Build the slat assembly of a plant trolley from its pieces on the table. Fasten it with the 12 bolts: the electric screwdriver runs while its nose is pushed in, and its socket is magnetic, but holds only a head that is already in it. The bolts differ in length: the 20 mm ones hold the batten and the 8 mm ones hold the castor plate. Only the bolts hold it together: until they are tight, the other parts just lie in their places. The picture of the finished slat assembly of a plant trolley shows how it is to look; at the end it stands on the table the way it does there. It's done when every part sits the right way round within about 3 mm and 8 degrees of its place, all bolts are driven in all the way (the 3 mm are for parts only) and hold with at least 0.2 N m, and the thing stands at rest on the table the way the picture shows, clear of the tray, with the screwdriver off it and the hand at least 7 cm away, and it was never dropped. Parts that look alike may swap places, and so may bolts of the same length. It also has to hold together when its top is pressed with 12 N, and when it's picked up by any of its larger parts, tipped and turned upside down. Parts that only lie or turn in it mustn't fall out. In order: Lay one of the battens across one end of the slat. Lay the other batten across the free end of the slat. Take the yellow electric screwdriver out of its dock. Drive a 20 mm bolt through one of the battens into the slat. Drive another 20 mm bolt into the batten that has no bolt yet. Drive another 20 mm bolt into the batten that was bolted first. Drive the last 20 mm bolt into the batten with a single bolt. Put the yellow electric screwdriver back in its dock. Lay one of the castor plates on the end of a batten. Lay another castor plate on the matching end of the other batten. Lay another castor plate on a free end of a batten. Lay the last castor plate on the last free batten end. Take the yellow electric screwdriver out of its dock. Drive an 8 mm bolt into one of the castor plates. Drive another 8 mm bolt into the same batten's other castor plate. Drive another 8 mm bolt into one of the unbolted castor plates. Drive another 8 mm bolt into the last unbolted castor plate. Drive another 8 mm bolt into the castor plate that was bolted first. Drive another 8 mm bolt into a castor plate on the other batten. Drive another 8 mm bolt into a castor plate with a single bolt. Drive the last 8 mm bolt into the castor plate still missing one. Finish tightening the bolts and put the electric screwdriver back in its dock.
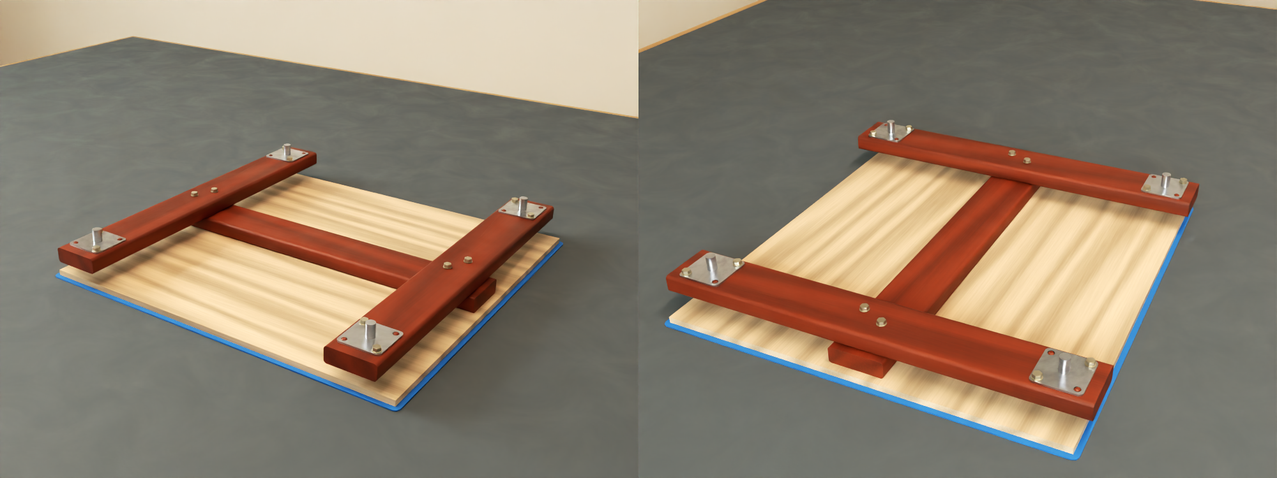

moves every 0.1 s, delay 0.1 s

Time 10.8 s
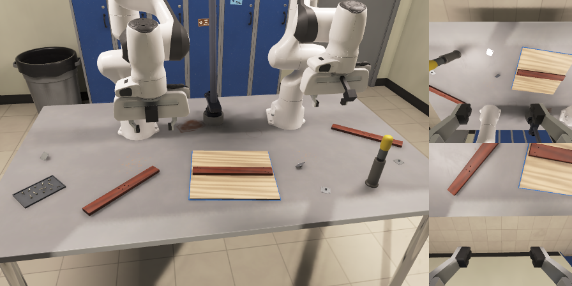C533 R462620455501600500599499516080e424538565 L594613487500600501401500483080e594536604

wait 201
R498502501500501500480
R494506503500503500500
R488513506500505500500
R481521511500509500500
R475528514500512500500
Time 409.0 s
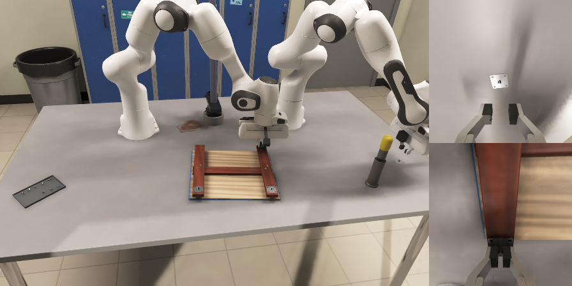C533 R556691543502600499400502499006e471561558 L699688536497600500532501405022e613563556

R500503501 L502509502500491496500
R500503500 L500508500
hold
R500503500
L499500499
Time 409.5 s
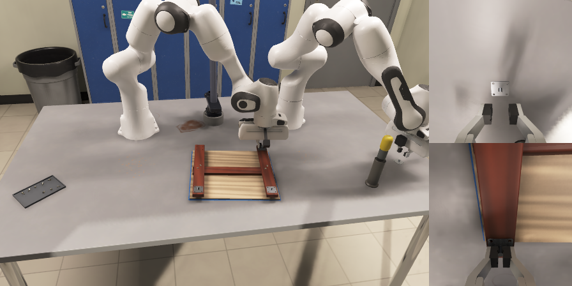C533 R556692543502600499400502499006e472561558 L700691536501600500540500408022e613564554

L499501500500500500500
hold
L500500500
hold
hold
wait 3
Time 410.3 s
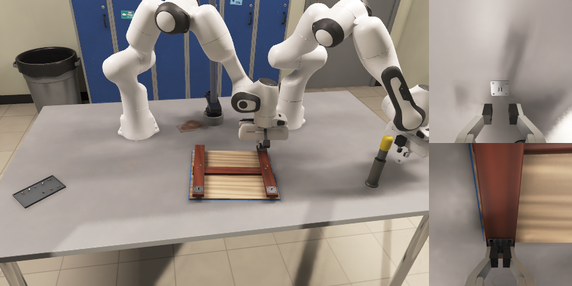C533 R556692543502600499400502499006e472562558 L699691536501600500540500408022e613565554

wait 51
R499502499500500500514 L500501500
R499501500e501500503 L500504500
R499500500 L500509500501500499500
L500514500
R501498500 L500517500
R501495500 L500515501
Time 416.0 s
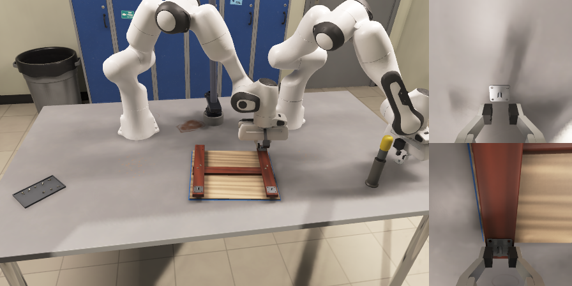C533 R556692543502600499400502499020e472561559 L700695536501600501540500408022e614567552

R501491500 L500511501
R500484499 L500506500
R500480500 L500504501500500500478
R500481500
R499488501
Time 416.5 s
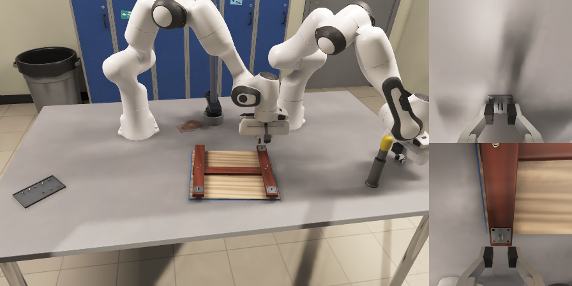C533 R556684543502600499400502499020e468557560 L700700537501600501540500408007e616570550

R499494500
hold
hold
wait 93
L500498500
L500494500
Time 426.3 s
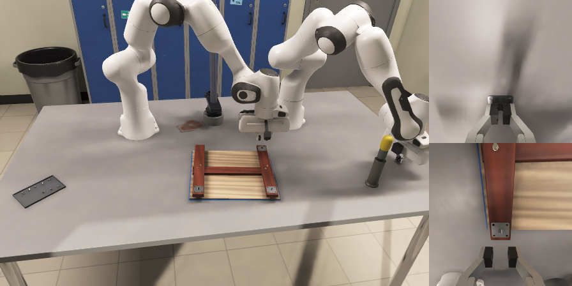C533 R556682543502600499400502499020e467556560 L699700537501600501540500408006e616570550

L500487500
L500479500
L497471499500499501500
L492465497500498503500e483478515
L486460496500498505500
